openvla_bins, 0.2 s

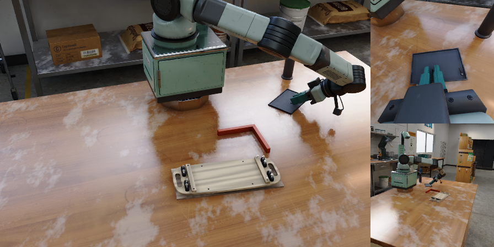R 409 -89 1394, -61 24 75, 60 -47 64, 12. Camera 1541, 0 -81 -59

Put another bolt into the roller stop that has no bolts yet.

127 131 129 128 128 128 33
